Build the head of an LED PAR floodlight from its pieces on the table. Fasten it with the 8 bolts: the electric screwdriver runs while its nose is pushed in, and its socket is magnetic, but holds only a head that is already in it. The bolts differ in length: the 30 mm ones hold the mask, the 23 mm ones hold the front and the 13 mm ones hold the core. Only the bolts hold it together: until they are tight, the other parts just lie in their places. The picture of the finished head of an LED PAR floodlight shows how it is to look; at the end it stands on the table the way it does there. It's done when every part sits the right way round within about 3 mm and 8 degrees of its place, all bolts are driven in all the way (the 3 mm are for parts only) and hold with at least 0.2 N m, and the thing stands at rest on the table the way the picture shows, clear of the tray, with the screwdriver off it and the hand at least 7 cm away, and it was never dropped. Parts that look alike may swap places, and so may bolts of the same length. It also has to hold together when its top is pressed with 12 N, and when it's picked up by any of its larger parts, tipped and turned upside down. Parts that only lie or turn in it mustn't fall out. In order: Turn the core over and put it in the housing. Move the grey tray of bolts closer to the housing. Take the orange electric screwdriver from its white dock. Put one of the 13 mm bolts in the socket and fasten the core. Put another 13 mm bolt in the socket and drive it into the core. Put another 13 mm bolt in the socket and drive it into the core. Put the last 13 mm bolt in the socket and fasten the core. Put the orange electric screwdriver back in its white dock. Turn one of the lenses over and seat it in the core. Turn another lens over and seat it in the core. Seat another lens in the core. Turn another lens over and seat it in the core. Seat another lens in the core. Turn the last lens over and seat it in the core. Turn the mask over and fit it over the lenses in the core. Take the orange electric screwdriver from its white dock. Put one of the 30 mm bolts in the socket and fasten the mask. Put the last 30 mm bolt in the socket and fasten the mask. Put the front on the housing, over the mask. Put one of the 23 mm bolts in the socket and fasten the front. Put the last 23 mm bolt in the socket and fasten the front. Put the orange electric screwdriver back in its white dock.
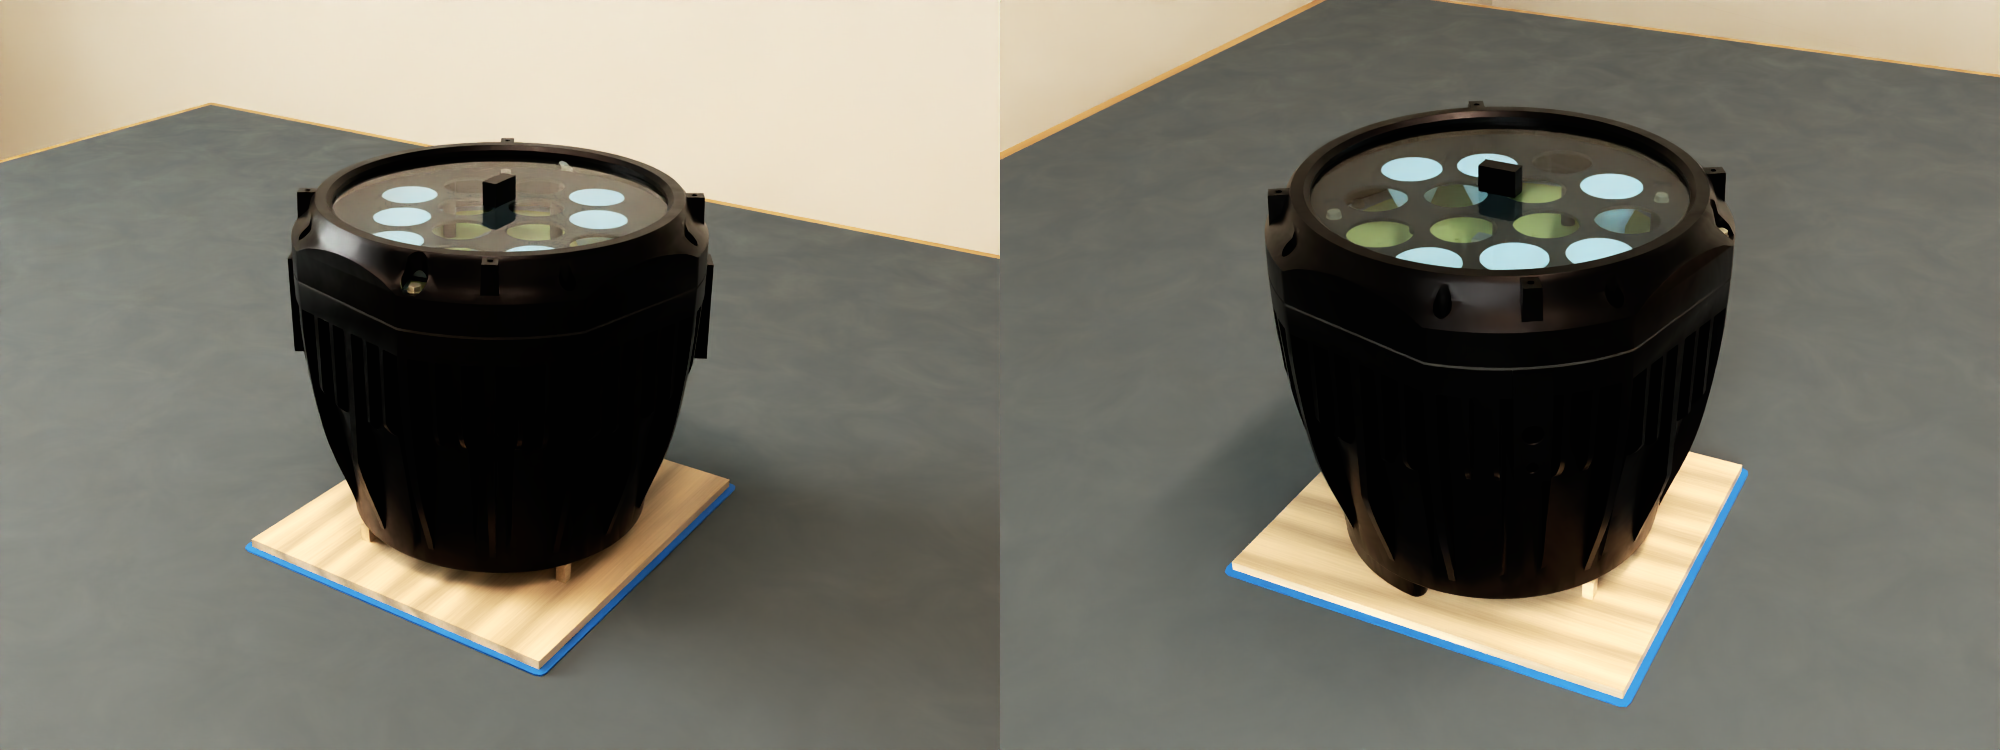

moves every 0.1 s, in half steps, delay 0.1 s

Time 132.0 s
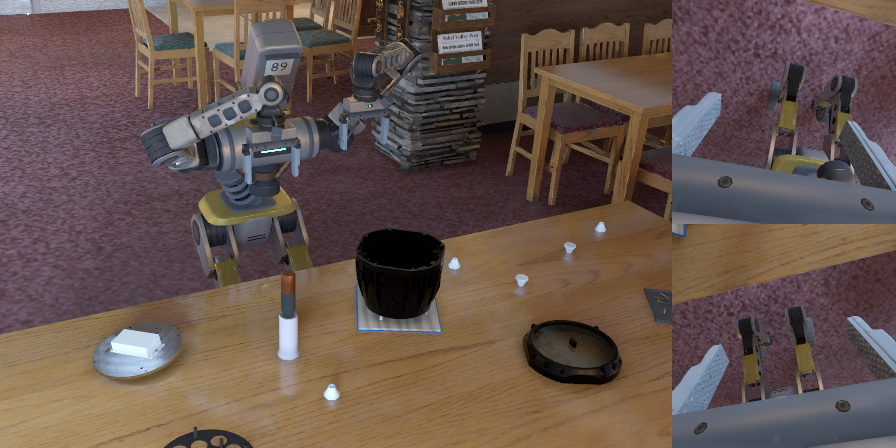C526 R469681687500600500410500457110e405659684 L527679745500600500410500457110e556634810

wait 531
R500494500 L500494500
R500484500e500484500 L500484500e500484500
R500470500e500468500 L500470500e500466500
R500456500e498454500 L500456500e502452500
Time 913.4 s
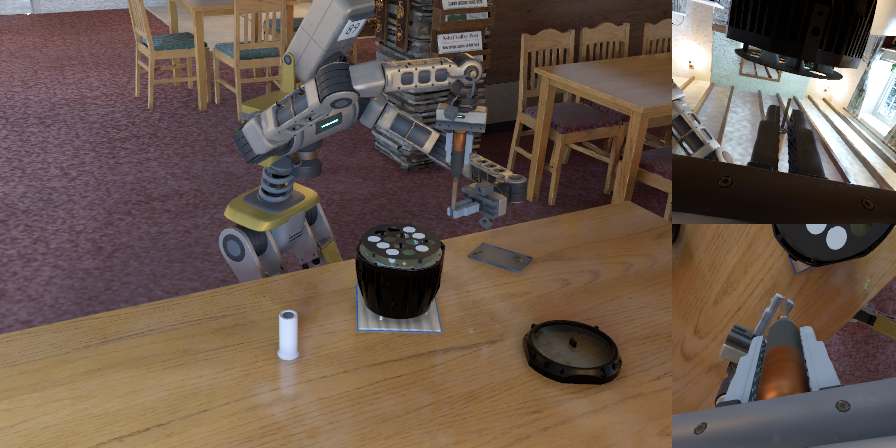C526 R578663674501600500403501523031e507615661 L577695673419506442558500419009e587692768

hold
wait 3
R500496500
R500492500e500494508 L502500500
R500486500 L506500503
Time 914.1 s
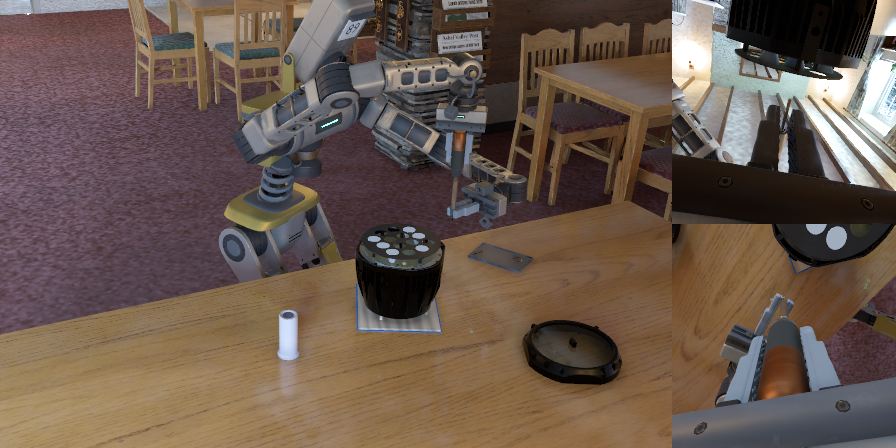C526 R578662674501600500403501523031e507615661 L577695673419506442558500419009e587692768

R500480502 L509498508
R494476499 L515498515500500498500
R485474493 L523500521503500496506
R468476486 L530508526506500491500
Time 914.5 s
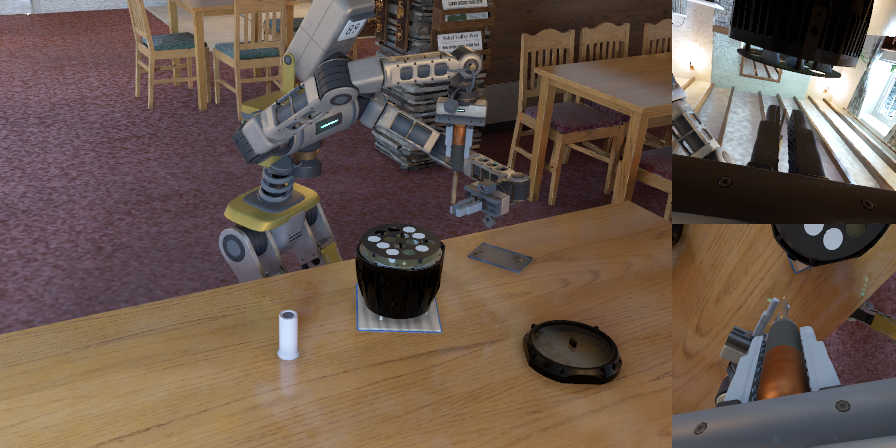C526 R577658673501600500403501523031e507614663 L580695676419507442558500419009e588691769

R450482483500502502500 L532518535511502484500
R431486477e436474463 L535530543517502475500
R413488474 L534540549523502464500
R401494475 L531550553529502455500
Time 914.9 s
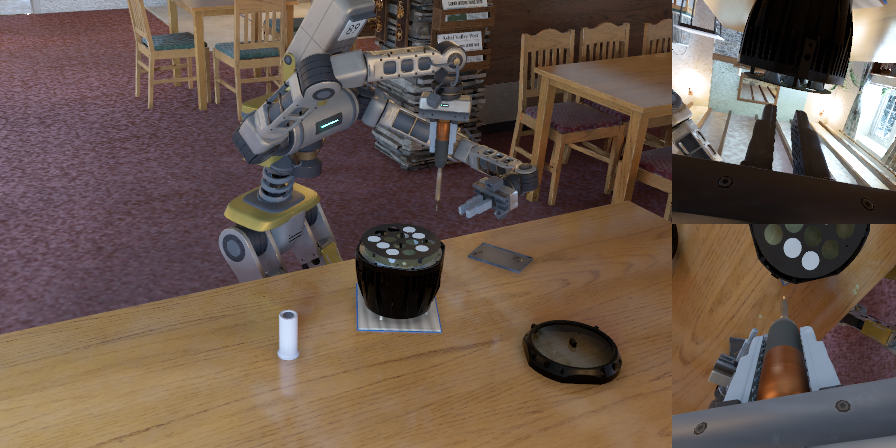C526 R562655668500600500403500524031e492608654 L588701685422529445557499418015e591686775

R396500480 L530558557534504449503
R405508488e411492465 L532562559537504446500
R418514493 L536560560537504444496
R438518496 L540558560535502445500
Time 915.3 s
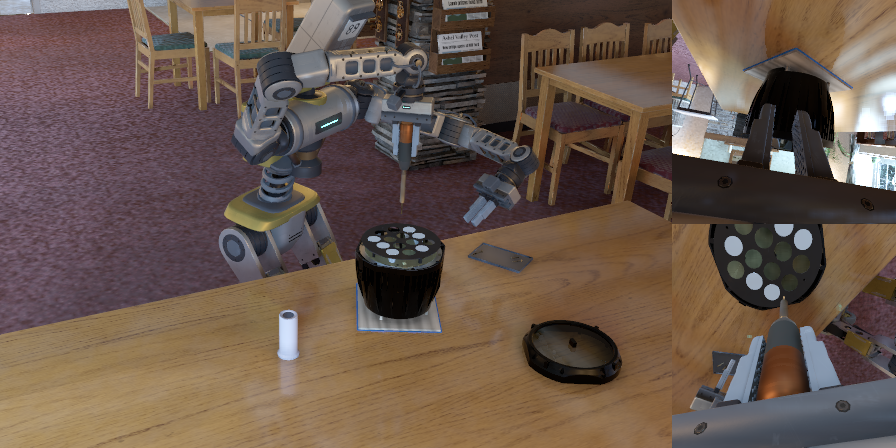C526 R544656665500600500403501523031e477606647 L594712696437565458555498416016e594680781

R458518496500498500500 L542558561535502445500
R476514498 L541558563537504446500
R490510500 L541554563537504446500
L536550558532502451500e503478515
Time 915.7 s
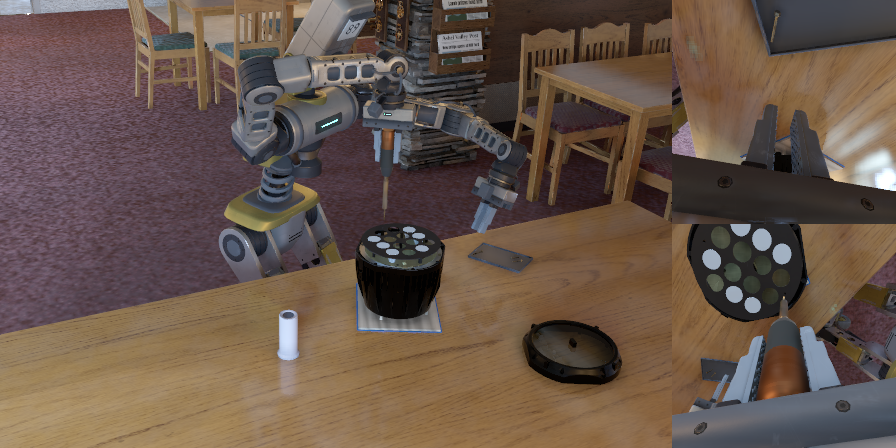C526 R536659665501600500403501523031e467608643 L603725709469593480552499415014e595674788

R500500500 L531550551526502460500
L523544539520502469500
L516536525514502478500
L510524512508500489500
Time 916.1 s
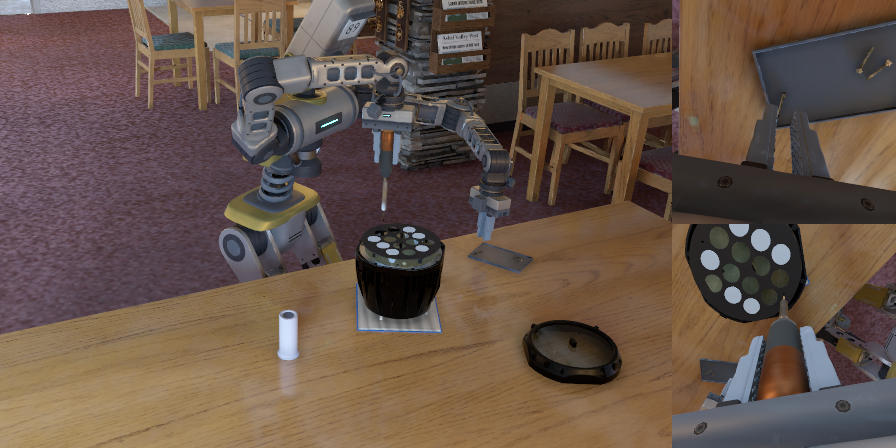C526 R536660665500600500403501523031e467608643 L609735719497600498551500414014e596672790

L503518505505500497500
L500510500
hold
hold
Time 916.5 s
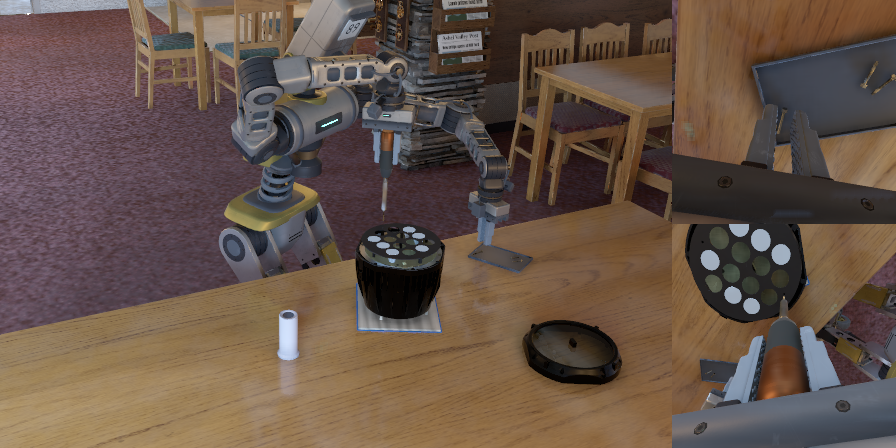C526 R536660665500600500403500523031e467608643 L610738720500600501551501414014e596673789

hold
hold
hold
hold
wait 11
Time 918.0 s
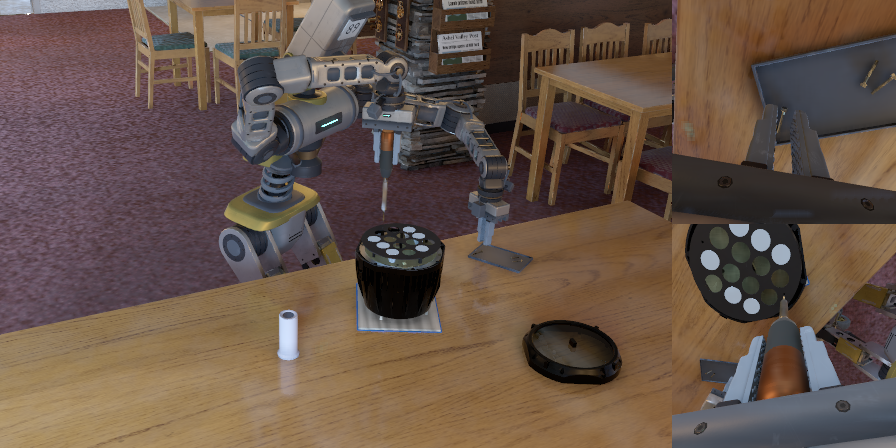C526 R536660665500600500403500523031e467608643 L610738720500600501551501414014e596673789

hold
hold
hold
hold
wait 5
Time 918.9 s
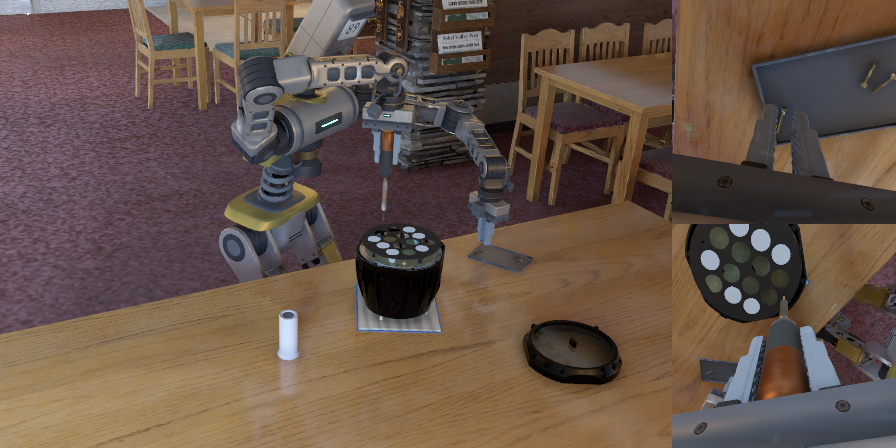C526 R536660665500600500403500523031e467608643 L610738720500600501551501414014e596673789

hold
hold
hold
hold
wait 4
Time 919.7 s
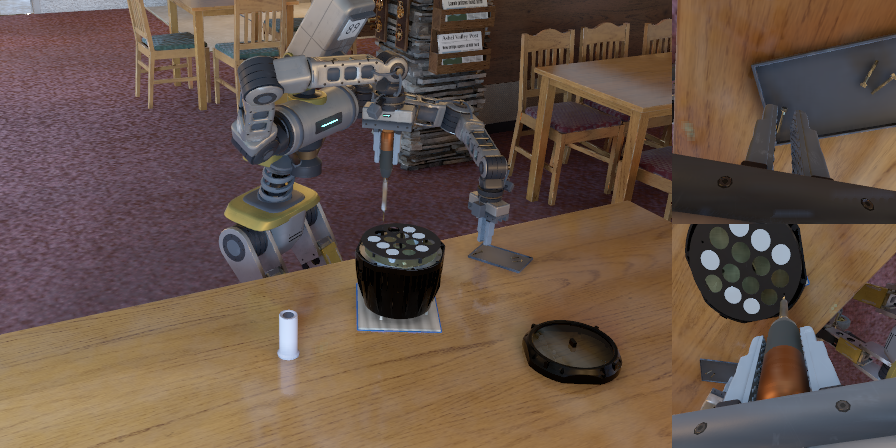C526 R536660665500600500403500523031e467608643 L610738720500600501551501414014e596673789

R500502500
R498508500
R498512498
R498514498
R500512500
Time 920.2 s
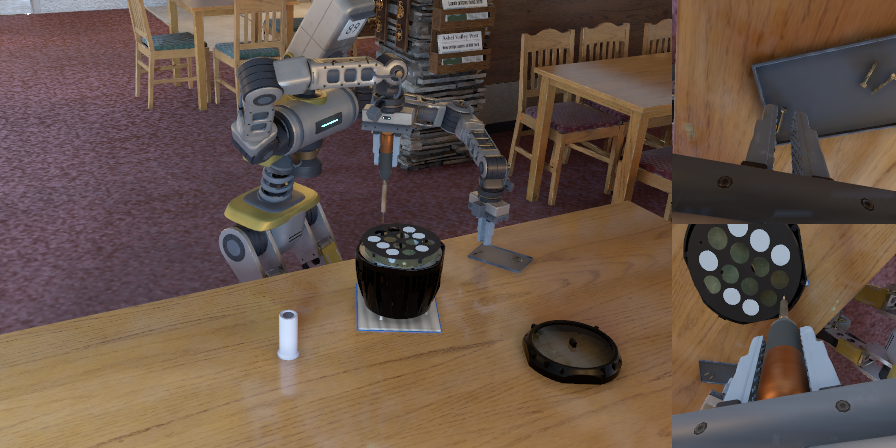C526 R536662664500600500403500523031e467609642 L610738720500600501551501414014e596673789

hold
R500500500
hold
hold
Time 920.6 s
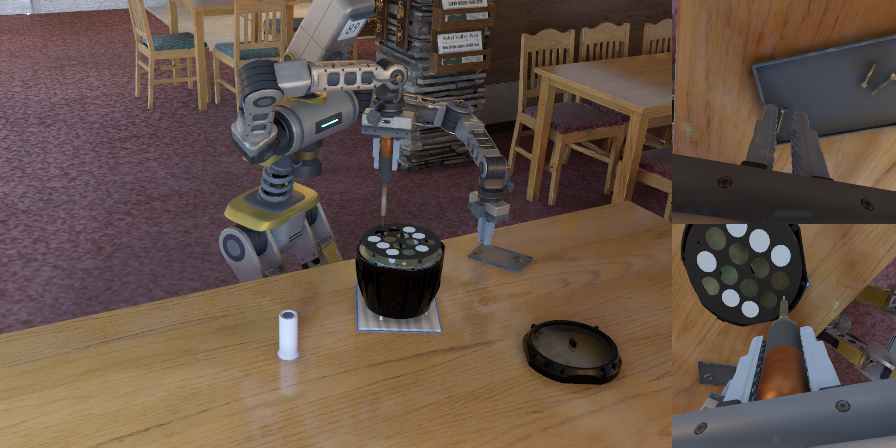C526 R536663664500600500403500523031e467609642 L610738720500600501551501414014e596673789

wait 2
R500502500
R500508500e504514491
R500508500
hold
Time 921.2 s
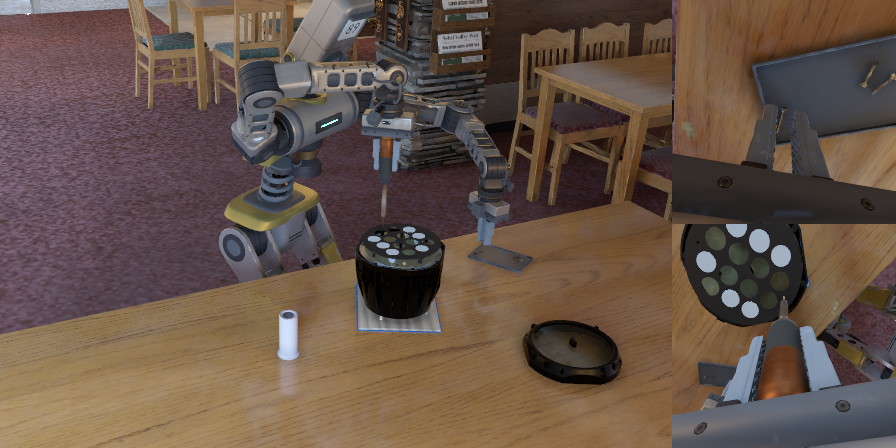C526 R536664664500600500403501523031e467610641 L610738720500600501551501414014e596673789

R500498502
hold
hold
hold
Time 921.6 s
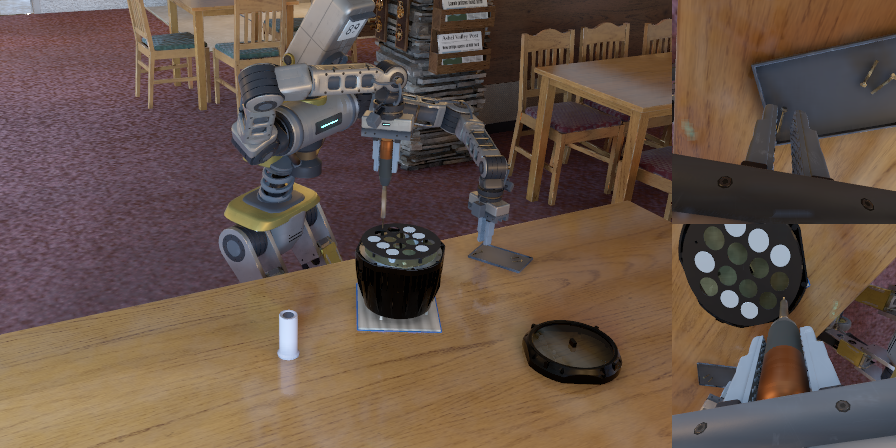C526 R536665664500600500403500523031e468611640 L610738720500600501551501414014e596673789

hold
R500504500
R500512500
R500516500
R500516500
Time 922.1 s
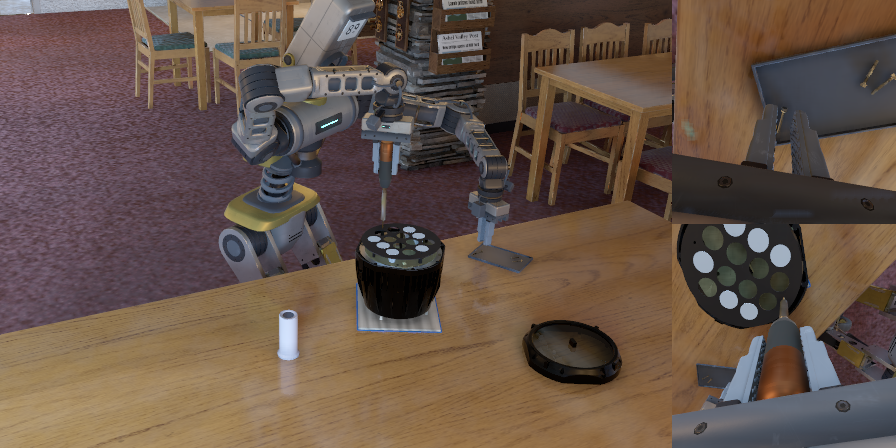C526 R536667664500600500403500523031e468612640 L610738720500600501551501414014e596673789

R500512500
hold
hold
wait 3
R500502500
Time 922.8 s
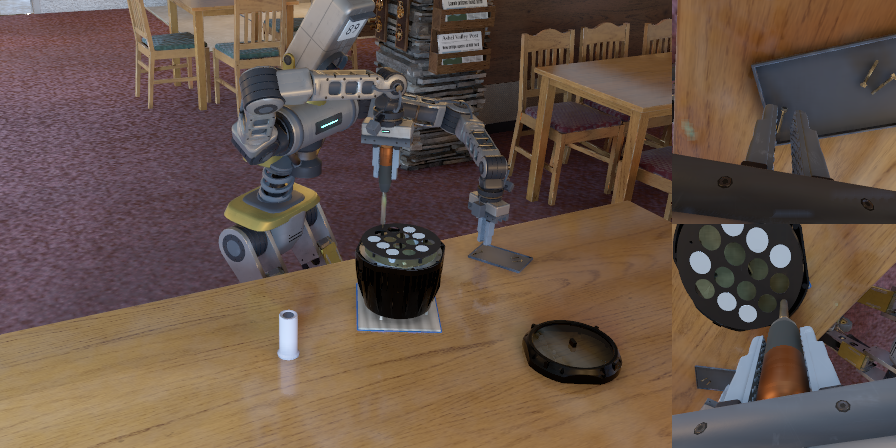C526 R536669664500600500403500523031e468612639 L610738720500600501551501414014e596673789

R500506498e504514489
R500506498
R500504500
hold
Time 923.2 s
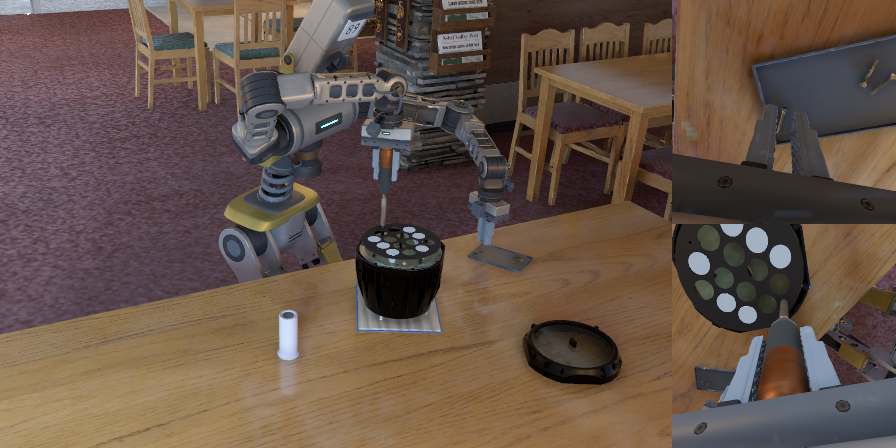C526 R536670664500600500403500523031e469614638 L610738720500600501551501414014e596673789

R500500500
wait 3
R500502500
R500506500
R500510500
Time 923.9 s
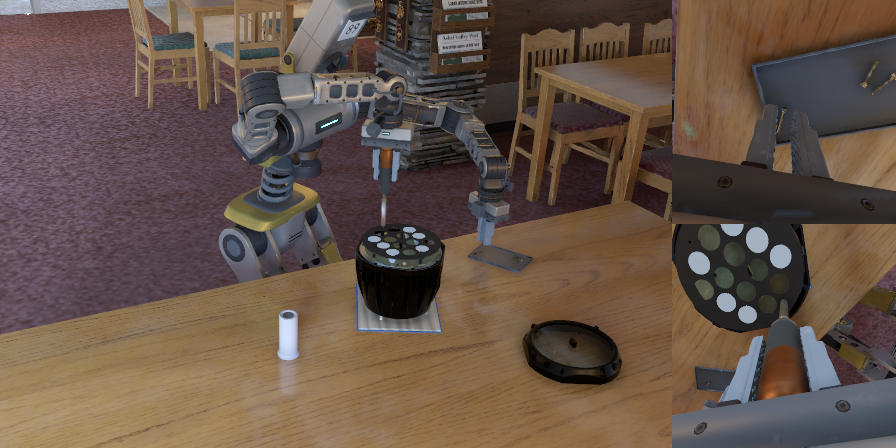C526 R536670664501600500403501523031e469614638 L610738720500600501551501414014e596673789

R500512500
R500512502
hold
hold
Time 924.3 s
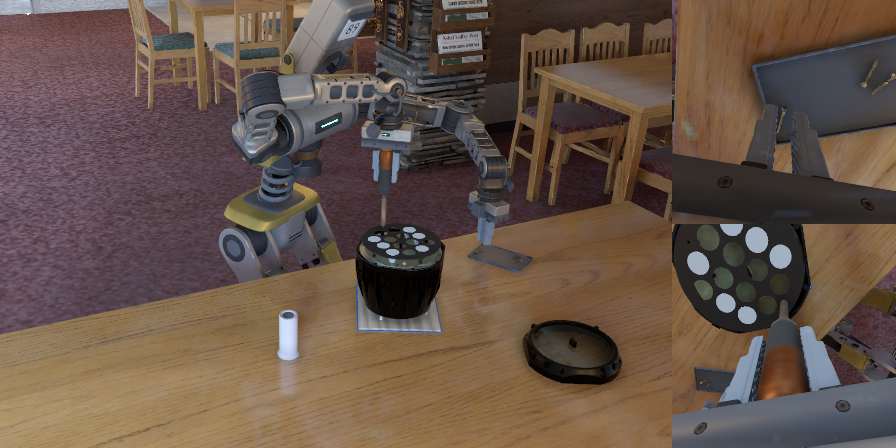C526 R536671664501600499403501523031e469614638 L610738720500600501551501414014e596673789

hold
hold
R500510500
hold
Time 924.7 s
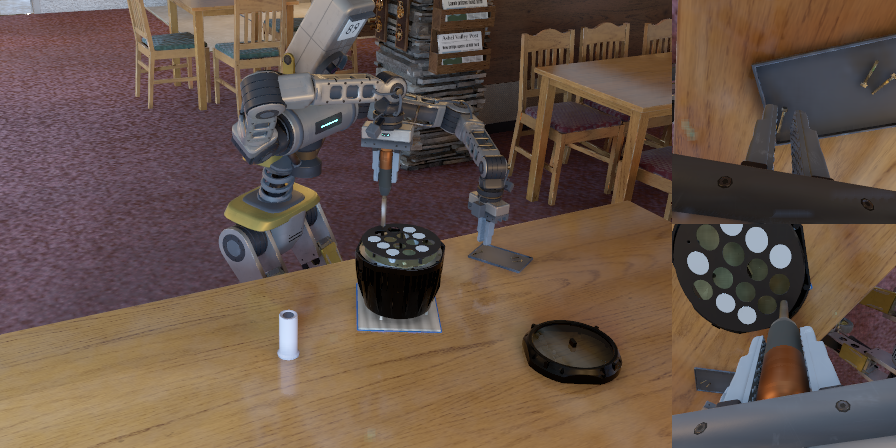C526 R536671664501600499403501523031e469614638 L610738720500600501551501414014e596673789

hold
hold
hold
hold
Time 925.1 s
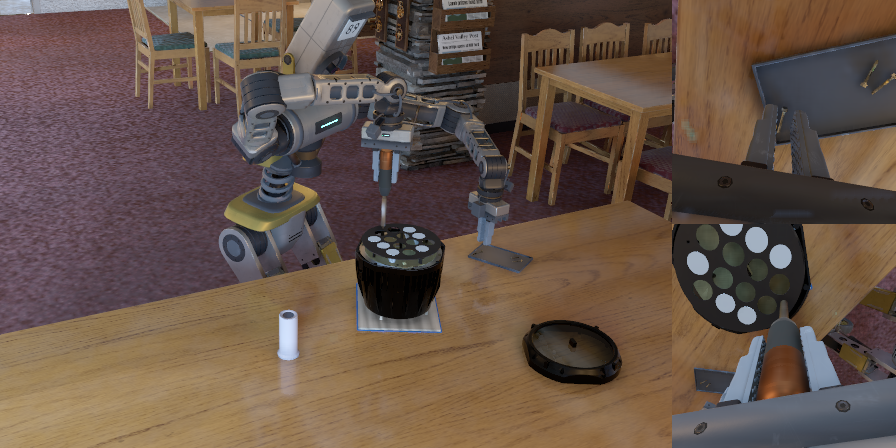C526 R536671664501600499403501523031e469614638 L610738720500600501551501414014e596673789

hold
R498510500
hold
hold
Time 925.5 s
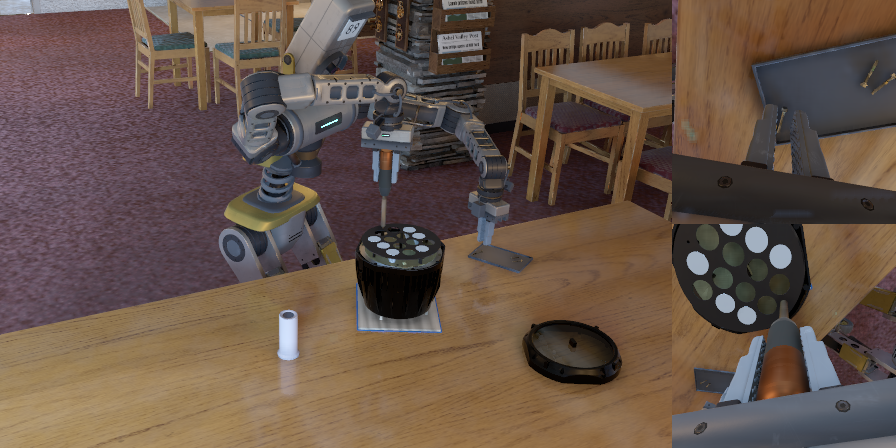C526 R536671664501600499403501523031e469614638 L610738720500600501551501414014e596673789

hold
hold
hold
R500510500
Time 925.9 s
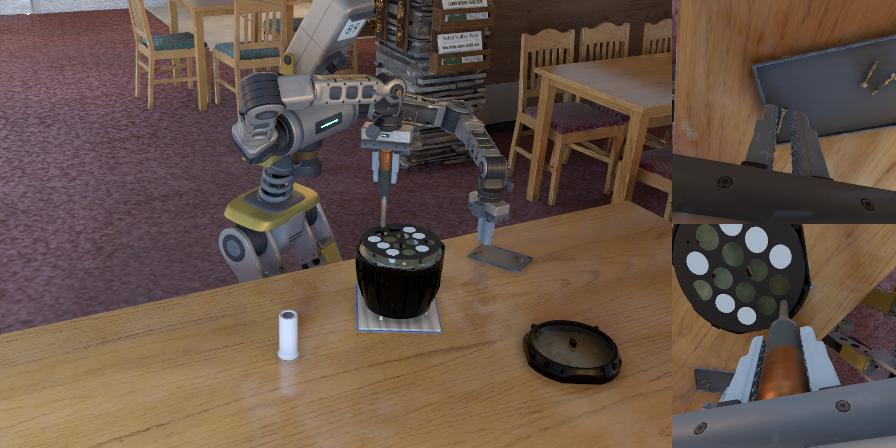C526 R536671664501600499403501523031e469614638 L610738720500600501551501414014e596673789

hold
hold
hold
hold
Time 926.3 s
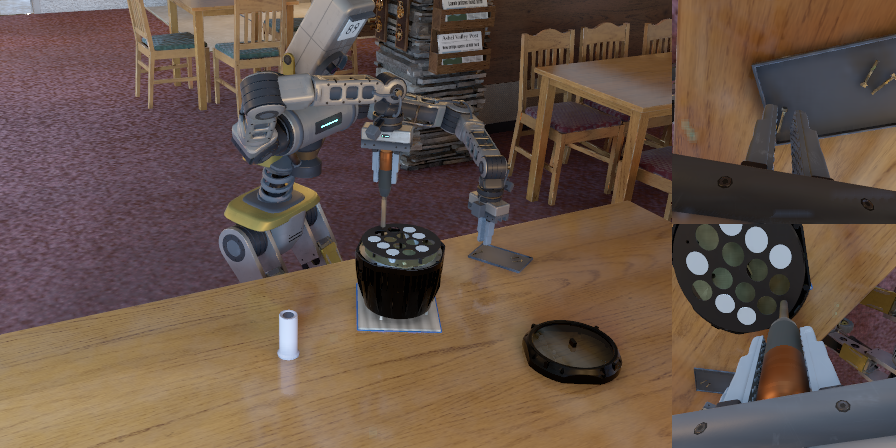C526 R536672664501600499403501523031e469614638 L610738720500600501551501414014e596673789

R500508498
hold
hold
hold
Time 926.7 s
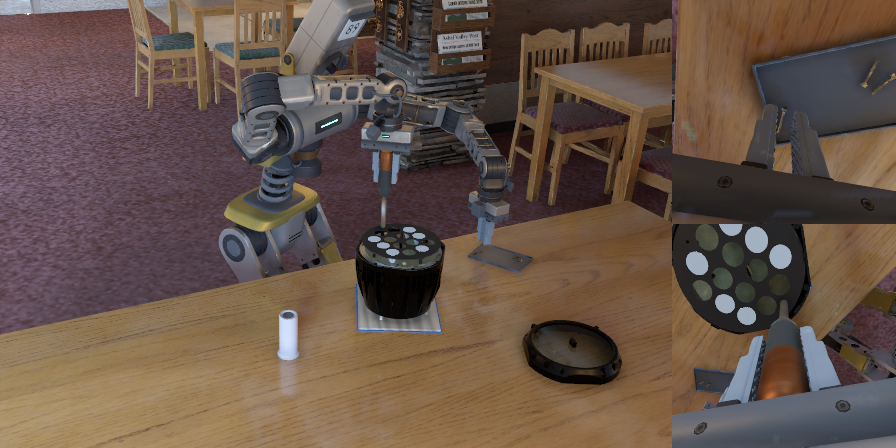C526 R536672664501600500403501523031e469615638 L610738720500600501551501414014e596673789

hold
hold
hold
hold
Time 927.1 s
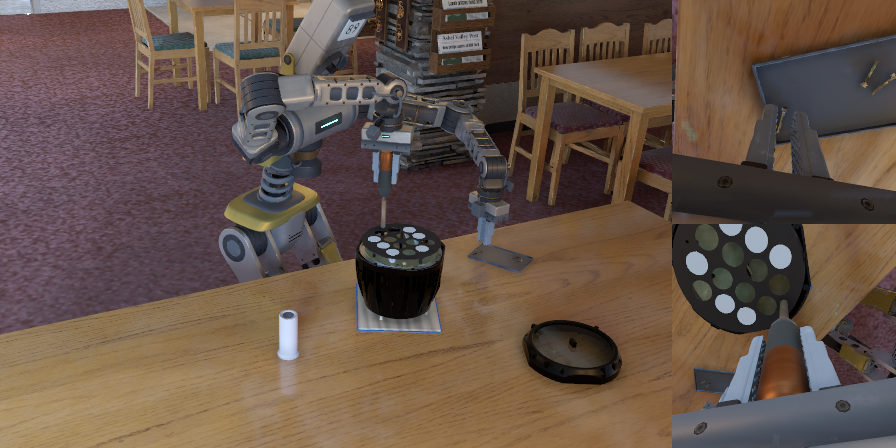C526 R536672664501600500403501523031e469615637 L610738720500600501551501414014e596673789

hold
R500510500
R500512500
R500512500
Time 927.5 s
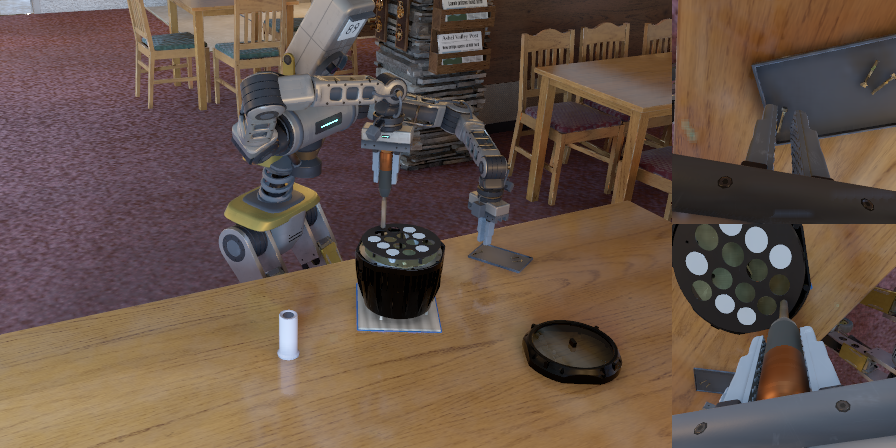C526 R536672664501600500403501523031e469615637 L610738720500600501551501414014e596673789

R500512500
R500514498
hold
R500514498
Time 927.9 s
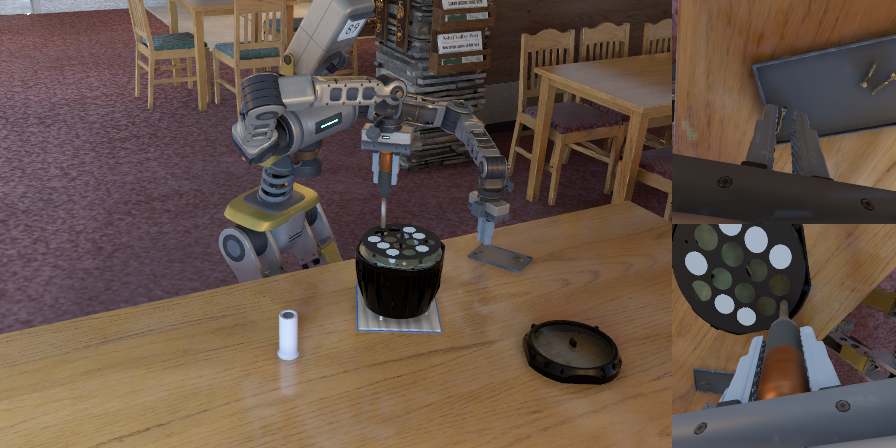C526 R536672664501600499403501523031e469615637 L610738720500600500551501414014e596673789

hold
R500514500
hold
hold
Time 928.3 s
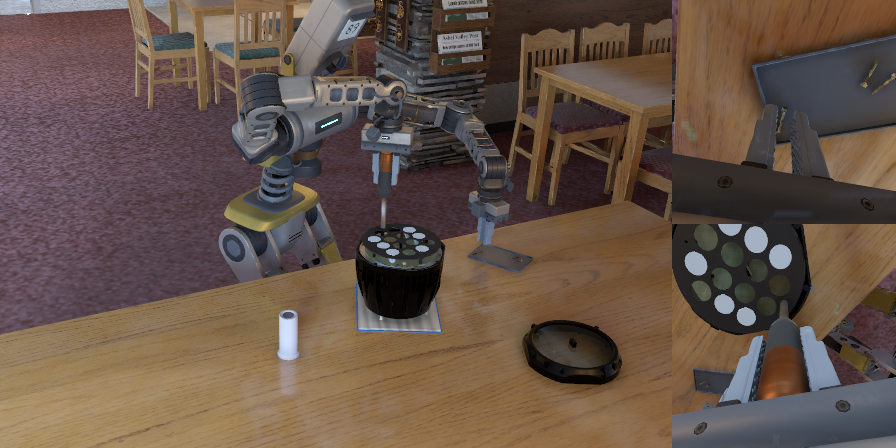C526 R536673664501600500403501523031e469615637 L610738720500600501551501414014e596673789

R500514498
hold
hold
R500514500
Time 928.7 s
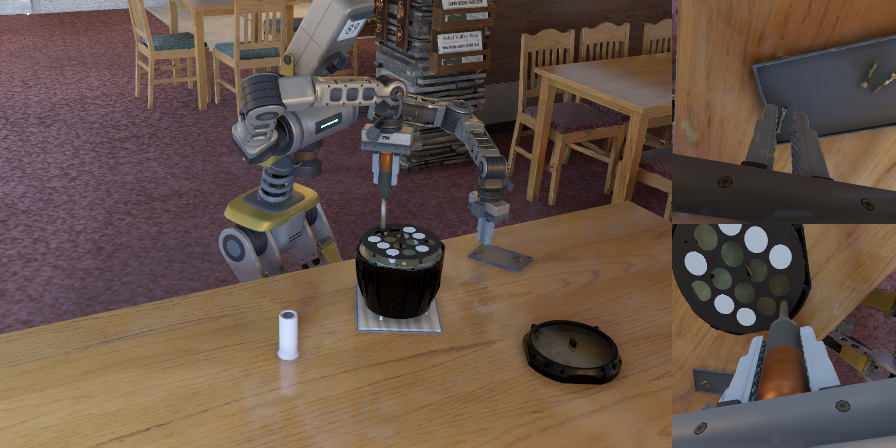C526 R536673664501600499403501523031e469615637 L610738720500600501551501414014e596673789

hold
hold
hold
hold
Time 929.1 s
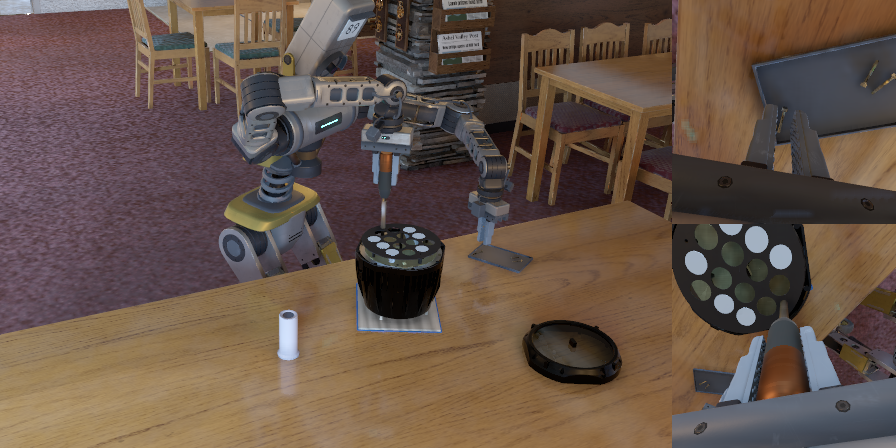C526 R536673664501600499403501523030e469615637 L610738720500600501551501414014e596673789

hold
hold
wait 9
R500510500
R500504500
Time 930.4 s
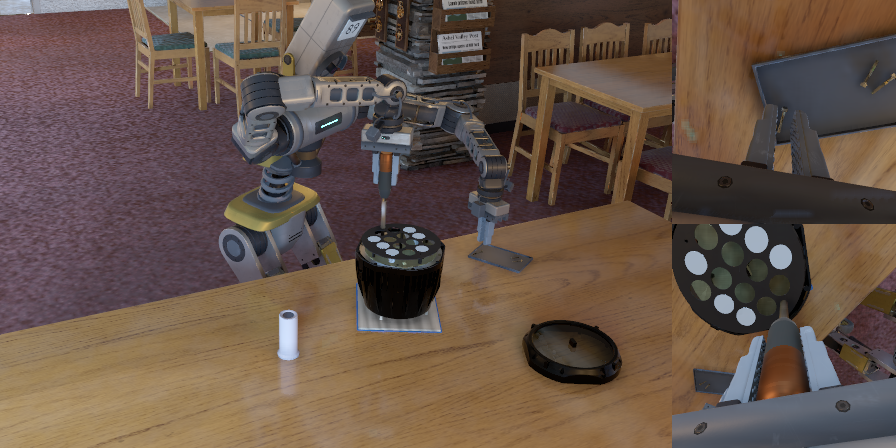C526 R536673664501600499403501523030e469615637 L610738720500600501551501414014e596673789

R500496500
R498492498
R498490498
R500486500
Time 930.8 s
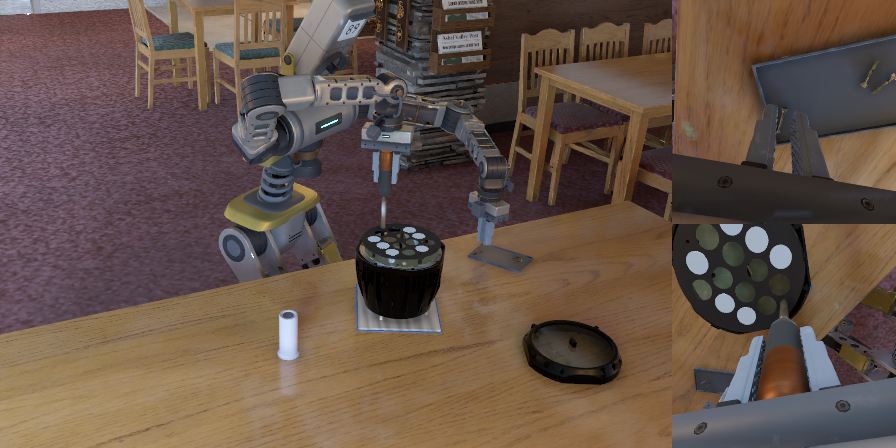C526 R536672664501600500403501523030e468615637 L610738720500600501551501414014e596673789

R500486500
hold
R500498500
hold
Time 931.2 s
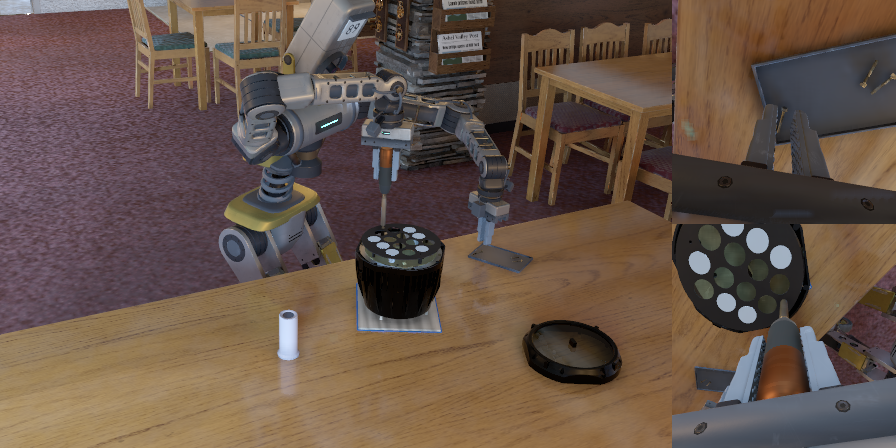C526 R536670664500600500403500523030e469614638 L610738720500600501551501414014e596673789

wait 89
R500496500 L500502500
R500490500 L502508500
R500476500 L502514500
R500462502 L502520500500500500503
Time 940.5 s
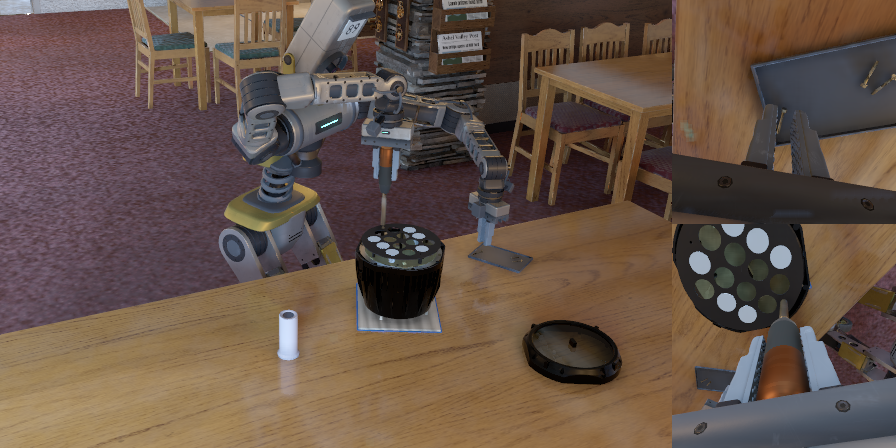C526 R536669664500600500403500523030e468614638 L610739720499600501551501414014e596674789

R500458502 L502522498
R498464500 L502520498500500500496
R498476498 L500516500
L500514500
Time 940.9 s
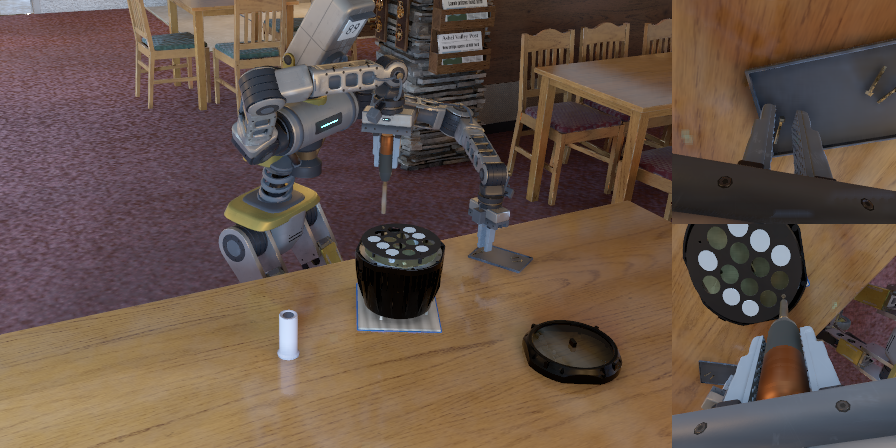C526 R535661664500600500403500523030e468612639 L610744719499600501551501414012e595676788

L500512500
L500508500
hold
hold
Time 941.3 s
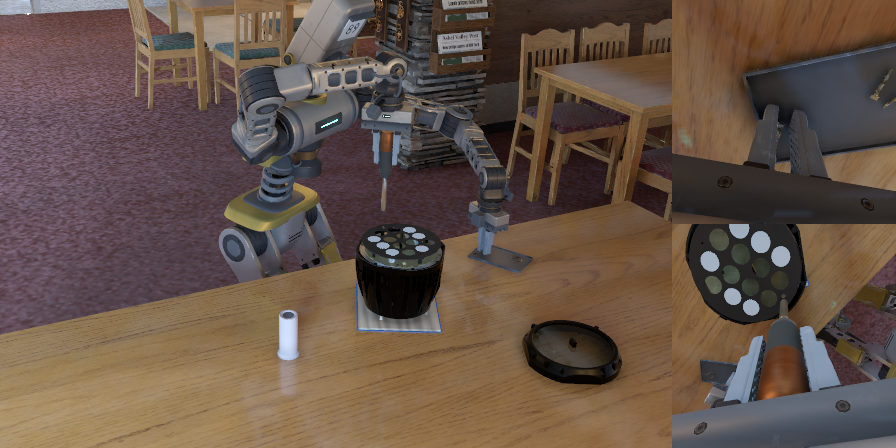C526 R535660664500600500403500523030e468612639 L610745719500600501551501414012e595676788

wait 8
L500504500500500500488
hold
hold
hold
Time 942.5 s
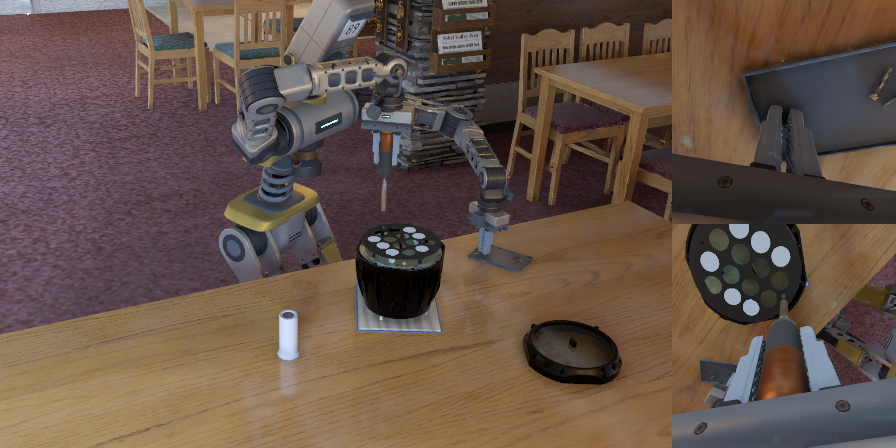C526 R535660664500600500403500523030e468612639 L610745719500600500551500414006e595676788

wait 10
L500502502
L500498500
L502490498
L509482496
L513484496
L513496496
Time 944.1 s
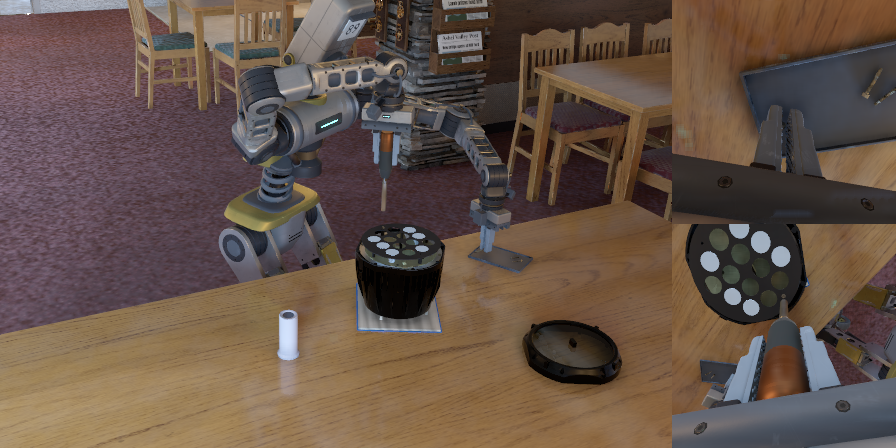C526 R535660664500600500403500523030e468612639 L612743719500600501551501414006e595676788

L509508496
L505514497
L500514498
L500510500
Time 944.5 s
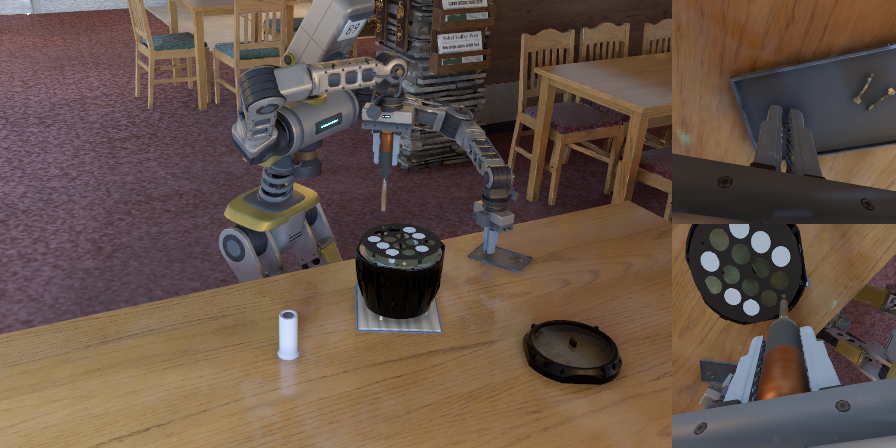C526 R535660664500600500403500523030e468612639 L613745718500600501551501414006e595676786

L500506500
hold
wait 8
L500504502500500500515
L500504502500500500503
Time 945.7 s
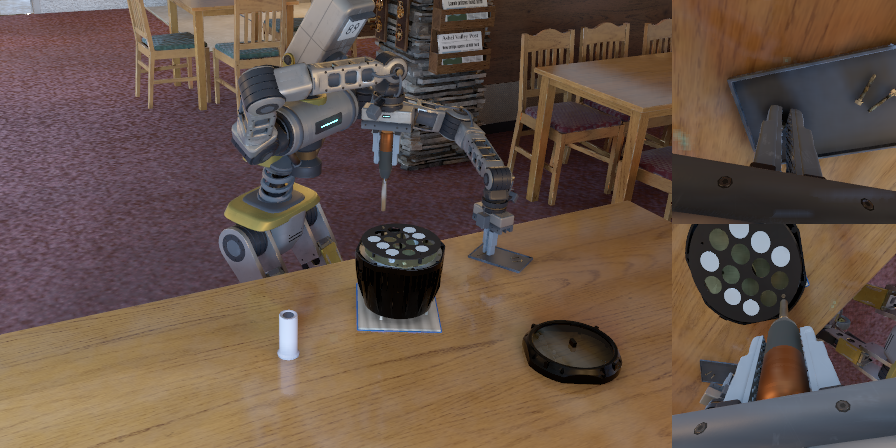C526 R535660664500600500403501523030e468612639 L613745718500600500551501414006e595677786

hold
hold
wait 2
L500504500500500500506
hold
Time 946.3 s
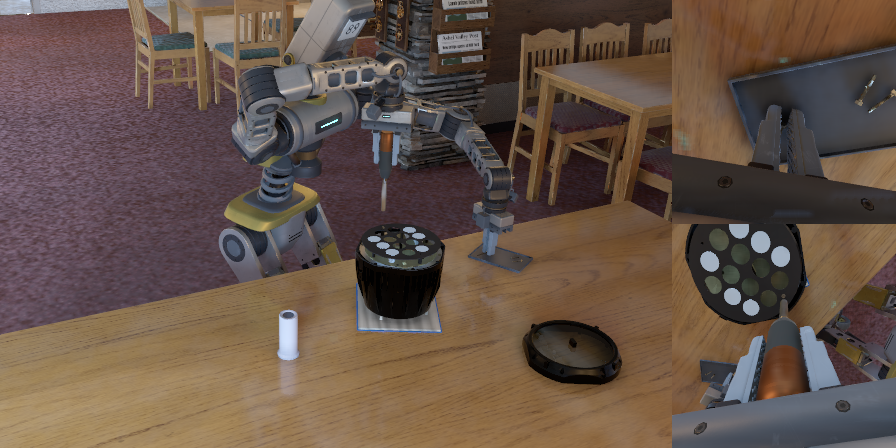C526 R535660664500600500403501523030e468612639 L613745718500600500551501414008e595676786

hold
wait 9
L500502498
L500498498
L500492498
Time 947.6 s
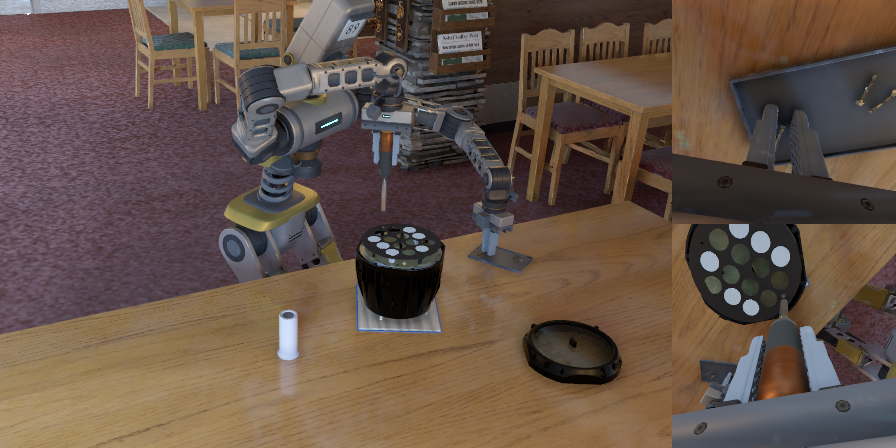C526 R535660664500600500403501523030e468612639 L613745718500600501551501414014e595676786

L500482500500504500500
L500476502500510500500
L500472500500520500500
L498472498500530500500
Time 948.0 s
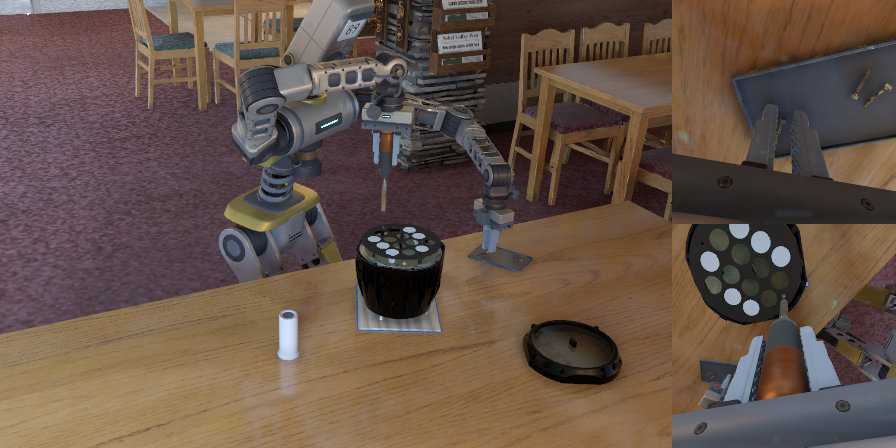C526 R535660664500600500403500523030e468612639 L613741718500600500546501411014e595675787

L498474498500542500500e504482501
Re499496504 L498478500500552500500
L498482500500558500500
L496486499500562500500
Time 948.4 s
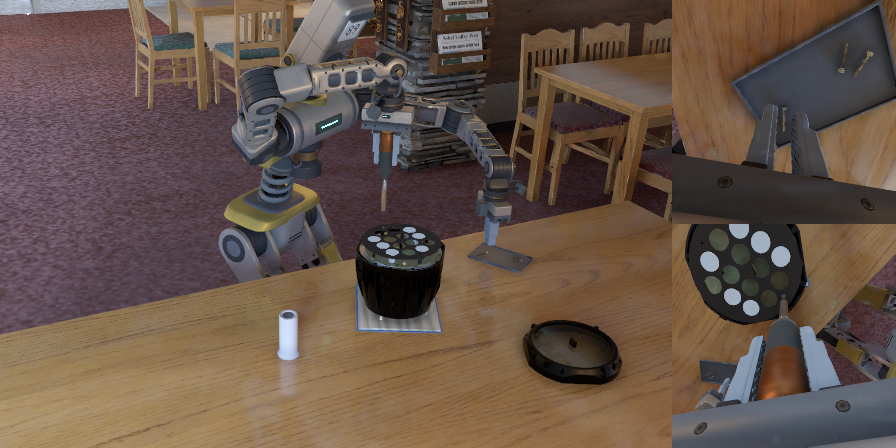C526 R535660664500600500403500523030e468612640 L613737718500600500519500402014e596672787

L496490499500562500500
L496490499500562500500
L496490499500562500500
L496490497500562502500
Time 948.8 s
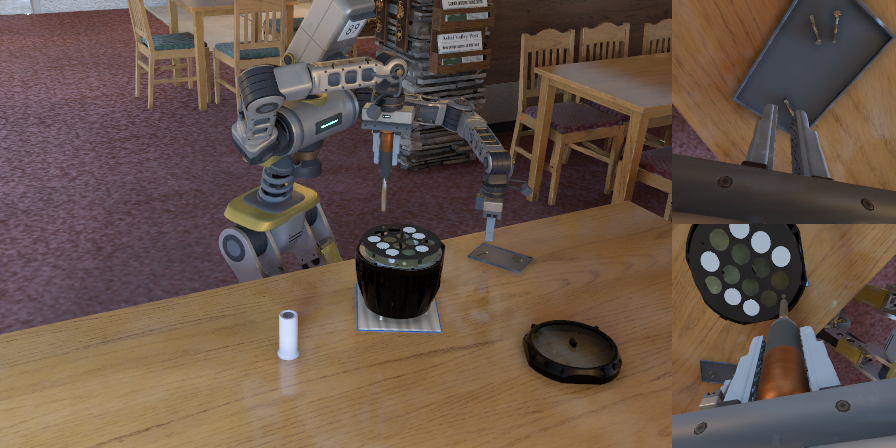C526 R535660664500600500403500523030e468612640 L612734718500600500468500405014e596670787

L496490497500564502500
L496492499500564500500e500488498
L496494499500562500500
L498496500500562500500
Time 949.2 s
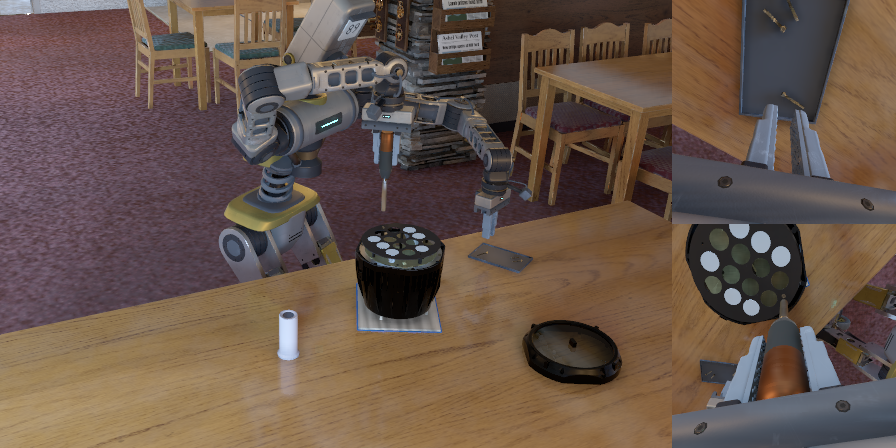C526 R535660664500600500403500523030e468610640 L611732717500600500428500431014e596668787

L496498499500564500500
L496496497500564500500
L498496498500562500500
L498496498500562500500
